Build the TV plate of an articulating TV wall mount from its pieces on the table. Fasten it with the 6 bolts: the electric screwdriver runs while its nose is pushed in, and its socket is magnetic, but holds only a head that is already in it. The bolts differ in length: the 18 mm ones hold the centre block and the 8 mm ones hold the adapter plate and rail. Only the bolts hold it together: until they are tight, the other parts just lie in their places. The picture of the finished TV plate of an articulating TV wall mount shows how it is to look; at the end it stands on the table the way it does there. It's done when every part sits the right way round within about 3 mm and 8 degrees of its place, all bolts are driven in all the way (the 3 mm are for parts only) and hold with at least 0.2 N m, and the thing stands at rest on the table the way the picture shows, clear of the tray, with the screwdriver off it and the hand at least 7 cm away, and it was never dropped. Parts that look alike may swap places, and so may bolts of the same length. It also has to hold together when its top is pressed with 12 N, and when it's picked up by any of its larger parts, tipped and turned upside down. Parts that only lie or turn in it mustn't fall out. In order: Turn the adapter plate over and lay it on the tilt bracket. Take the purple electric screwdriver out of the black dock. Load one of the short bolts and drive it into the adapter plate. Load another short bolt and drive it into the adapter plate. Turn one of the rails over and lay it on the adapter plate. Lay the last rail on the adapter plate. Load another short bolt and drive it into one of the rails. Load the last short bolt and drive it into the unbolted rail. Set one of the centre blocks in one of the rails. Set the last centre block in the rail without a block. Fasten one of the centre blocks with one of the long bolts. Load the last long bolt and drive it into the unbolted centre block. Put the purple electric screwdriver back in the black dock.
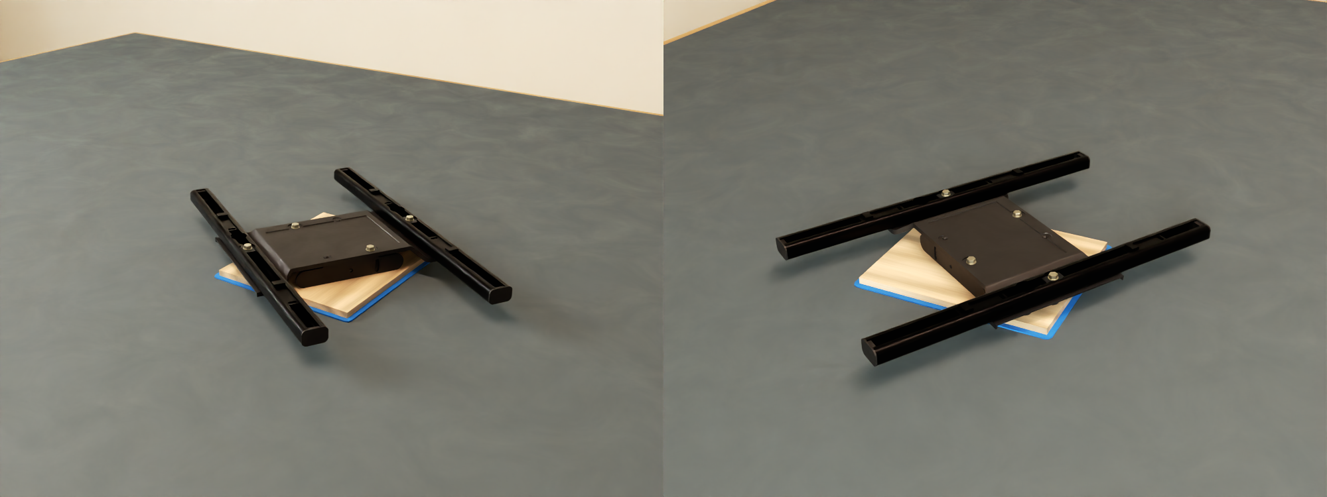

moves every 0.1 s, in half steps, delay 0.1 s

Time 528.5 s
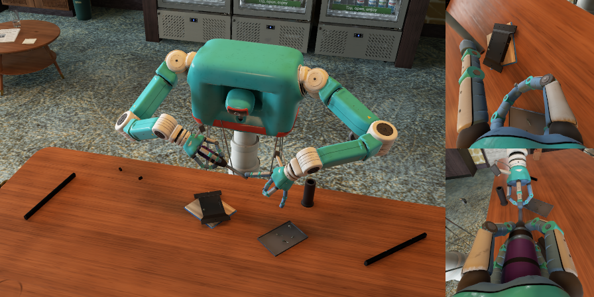C535 R502739564585547475447568449028t500482623i520500622m500522622r480500622e416745629 L541763552438576519529499596000t500506610i585500617m500494611r415500617e640720573

R501496502t499523486i464509472m497459466r539509467
Rt499523486i464509472m497459466r539509467
Rt499523486i464509472m497459466r539509467
Rt499523486i464509472m497459466r539509467
Rt499523486i464509472m497459466r539509467
Rt499523486i464509472m497459466r539509467
Rt499523486i464509472m497459466r539509467
Rt499523486i464509472m497459466r539509467
Rt499523486i464509472m497459466r539509467
Rt499523486i464509472m497459466r539509467
Rt499523486i464509472m497459466r539509467
Rt499523486i464509472m497459466r539509467
Rt499523486i464509472m497459466r539509467
Rt499523486i464509472m497459466r539509467
Rt499523486i464509472m497459466r539509467
Rt499523486i464509472m497459466r539509467
Rt499523486i464509472m497459466r539509467
Rt499523486i464509472m497459466r539509467
Rt499523486i464509472m497459466r539509467
Rt499523486i464509472m497459466r539509467
Rt499523486i464509472m497459466r539509467
Rt499523486i464509472m497459466r539509467
Rt499523486i464509472m497459466r539509467
Rt499523486i464509472m497459466r539509467
Rt499523486i464509472m497459466r539509467
Rt499523486i464509472m497459466r539509467
Rt499523486i464509472m497459466r539509467
Rt499523486i464509472m497459466r539509467
Rt499523486i464509472m497459466r539509467
Rt499523486i464509472m497459466r539509467
Rt499523486i464509472m497459466r539509467
Rt499523486i464509472m497459466r539509467
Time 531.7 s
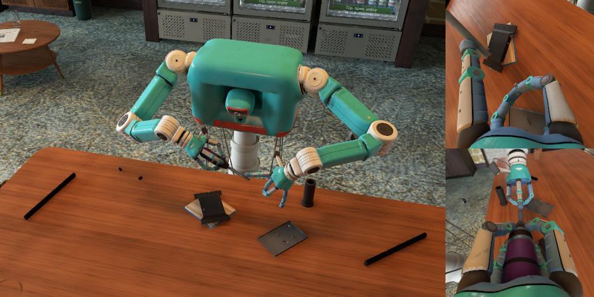C535 R503739564585547475447568449028t500482623i520500622m500522622r480500622e417746629 L541763552438576519529499596000t500506610i585500617m500494611r415500617e640720573

Rt499523486i464509472m497459466r539509467
Rt499523486i464509472m497459466r539509467
Rt499523486i464509472m497459466r539509467
Rt499523486i464509472m497459466r539509467
Rt499523486i464509472m497459466r539509467
Rt499523486i464509472m497459466r539509467
Rt499523486i464509472m497459466r539509467
Rt499523486i464509472m497459466r539509467
Rt499523486i464509472m497459466r539509467
Rt499523486i464509472m497459466r539509467
Rt499523486i464509472m497459466r539509467
Rt499523486i464509472m497459466r539509467
Rt499523486i464509472m497459466r539509467
Rt499523486i464509472m497459466r539509467
Rt499523486i464509472m497459466r539509467
Rt499523486i464509472m497459466r539509467
Rt499523486i464509472m497459466r539509467
Rt499523486i464509472m497459466r539509467
Rt499523486i464509472m497459466r539509467
Rt499523486i464509472m497459466r539509467
Rt499523486i464509472m497459466r539509467
Rt499523486i464509472m497459466r539509467
Rt499523486i464509472m497459466r539509467
Rt499523486i464509472m497459466r539509467
Rt499523486i464509472m497459466r539509467
Rt499523486i464509472m497459466r539509467
Rt499523486i464509472m497459466r539509467
Rt499523486i464509472m497459466r539509467
Rt499523486i464509472m497459466r539509467
Rt499523486i464509472m497459466r539509467
Rt499523486i464509472m497459466r539509467
Rt499523486i464509472m497459466r539509467
Rt499523486i464509472m497459466r539509467
Rt499523486i464509472m497459466r539509467
R504496501496500501500t499523486i464509472m497459466r539509467
R518504497489496505500t499523486i464509472m497459466r539509467
R529510494483490507500t499523486i464509472m497459466r539509467
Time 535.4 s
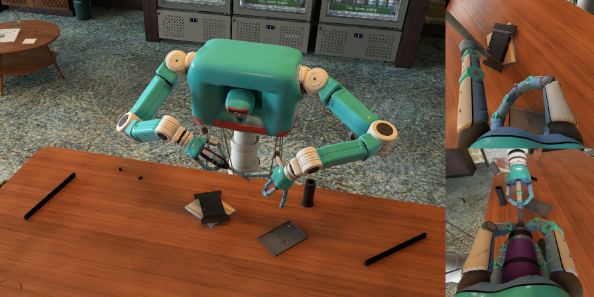C535 R504739564585547474447567448028t500482623i520500622m500522622r480500622e417746629 L541763552438576519529499596000t500506610i585500617m500494611r415500617e640720573

R537514492479488506500t499523486i464509472m497459466r539509467
R535514490479488506500t499523486i464509472m497459466r539509467
R529510494487492504500t499523486i464509472m497459466r539509467
R520504497t499523486i464509472m497459466r539509467
Rt499523486i464509472m497459466r539509467
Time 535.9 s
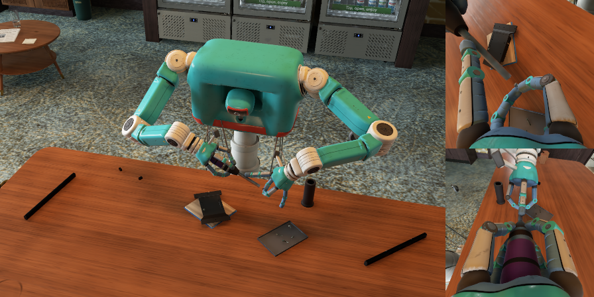C535 R512744562585547475449555434028t500482623i520500622m500522622r480500622e423747625 L541763552438576519529499596000t500506610i585500617m500494611r415500617e640720573

R501496502t499523486i464509472m497459466r539509467
Rt499523486i464509472m497459466r539509467
Rt499523486i464509472m497459466r539509467
Rt499523486i464509472m497459466r539509467
Rt499523486i464509472m497459466r539509467 Lm500504498
Rt499523486i464509472m497459466r539509467
Rt499523486i464509472m497459466r539509467
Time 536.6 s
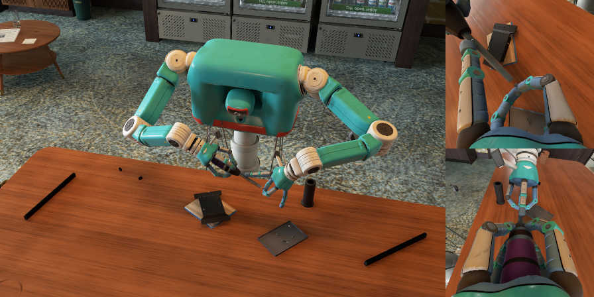C535 R513745561585547475449555434028t500482623i520500622m500522622r480500622e423748625 L541763552438576519529499596000t500506611i585500617m500495611r415500617e640720573

Rt499523486i464509472m497459466r539509467
Rt499523486i464509472m497459466r539509467
Rt499523486i464509472m497459466r539509467
Rt499523486i464509472m497459466r539509467
Rt499523486i464509472m497459466r539509467
Rt499523486i464509472m497459466r539509467
Rt499523486i464509472m497459466r539509467
Rt499523486i464509472m497459466r539509467
Rt499523486i464509472m497459466r539509467
Rt499523486i464509472m497459466r539509467
Rt499523486i464509472m497459466r539509467
Rt499523486i464509472m497459466r539509467
Rt499523486i464509472m497459466r539509467
Rt499523486i464509472m497459466r539509467
Rt499523486i464509472m497459466r539509467
Rt499523486i464509472m497459466r539509467
Rt499523486i464509472m497459466r539509467
Rt499523486i464509472m497459466r539509467
Rt499523486i464509472m497459466r539509467
Rt499523486i464509472m497459466r539509467
Rt499523486i464509472m497459466r539509467
R504496501t499523486i464509472m497459466r539509467
R508498498t499523486i464509472m497459466r539509467
R508498498t499523486i464509472m497459466r539509467
Rt499523486i464509472m497459466r539509467
